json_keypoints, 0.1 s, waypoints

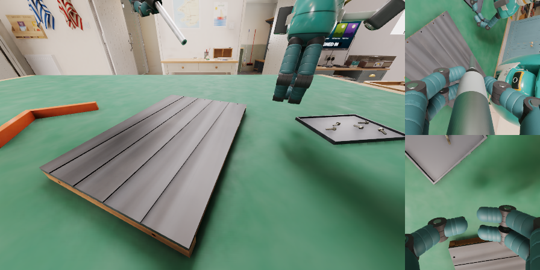R 425 -156 53, -3 2 -100, -87 50 3, 10, tips 0 -14 129, 12 13 130, -12 13 130. L 520 90 219, -52 -55 -65, -65 -24 72, 19, tips 0 20 145, 12 -16 147, -12 -17 146. Base. Camera 181 -1 136, 84 -1 -54, -1 -100 0
{"right": {"points": [428.6, -158.7, 173.4, 438.2, -163.9, 53.0, 412.4, -149.0, 54.0], "thumb": [0.0, -14.1, 129.5], "index": [11.5, 12.7, 130.4], "middle": [-11.5, 13.0, 130.4]}, "left": {"points": [582.5, 156.2, 297.4, 507.4, 85.5, 233.1, 533.1, 94.9, 204.8], "thumb": [0.0, 20.0, 144.7], "index": [11.5, -16.1, 146.9], "middle": [-11.5, -16.8, 146.0]}, "base": [0.0, 0.0, 0.000]}

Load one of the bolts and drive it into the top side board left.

{"right": {"points": [429.2, -159.0, 173.8, 438.9, -164.2, 53.4, 413.1, -149.1, 54.4], "thumb": [0.0, -13.7, 129.3], "index": [11.5, 13.4, 131.0], "middle": [-11.5, 13.3, 130.9]}, "left": {"points": [582.5, 156.4, 298.9, 512.5, 88.1, 228.4, 528.6, 94.0, 210.9], "thumb": [0.0, -8.0, 131.7], "index": [11.5, 4.7, 138.5], "middle": [-11.5, 9.1, 133.0]}, "base": [-5.1, -55.8, 0.000]}
